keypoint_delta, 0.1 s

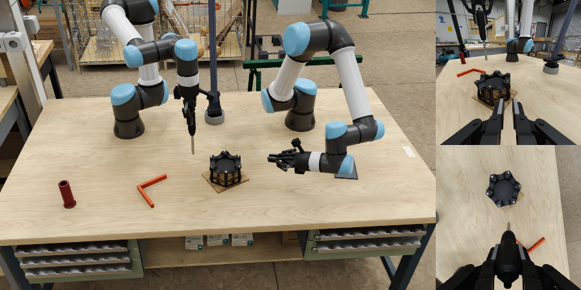R -110 861 1293, 0 100 1, -19 1 -98, 28. L 215 1036 1257, -87 24 44, 45 2 89, 13. Camera 1168, -1 61 79, 100 1 0

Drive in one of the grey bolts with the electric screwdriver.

R544501515501499484506499511 L500500500500500500500500500
